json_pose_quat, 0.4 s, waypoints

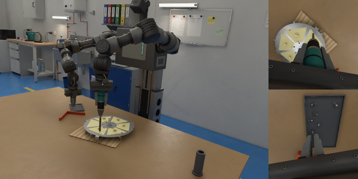R 439 -283 798, -1 -1 -100, -95 33 1, 7. L 609 178 974, 1 1 -100, 71 -71 0, 36. Base. Camera 1362 953 1353, -77 -58 -26, -61 79 7
{"right": {"position": [0.439, -0.283, 0.798], "rotation": [0.007, 0.581, -0.814, -0.001], "gripper": 0.007}, "left": {"position": [0.609, 0.178, 0.974], "rotation": [0.001, -0.924, -0.382, -0.005], "gripper": 0.036}, "base": [0.000, 0.000, 0.000]}

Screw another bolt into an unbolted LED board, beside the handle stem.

{"right": {"position": [0.437, -0.283, 0.787], "rotation": [0.006, 0.582, -0.813, -0.001], "gripper": 0.009}, "left": {"position": [0.608, 0.177, 0.974], "gripper": 0.000}}
